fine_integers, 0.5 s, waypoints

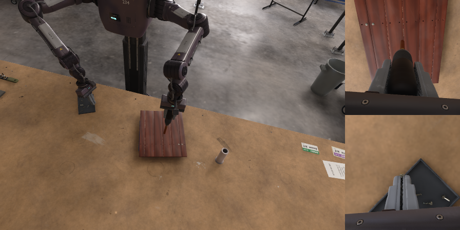R 449 -83 34, 11 32 -94, 98 -21 5, 2. L 572 398 234, -2 -7 -100, 14 -99 6, 33. Base. Camera 1228 452 1038, -64 -4 -77, -21 97 12
44913,-8262,3384,-22657,-18548,-4372,155,57203,39792,23367,30690,2128,-358,3339,0,0,0

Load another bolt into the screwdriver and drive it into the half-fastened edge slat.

49612,1868,4074,-19412,-13939,-10413,0,55597,28525,23709,29801,-206,-670,50,7,19,2
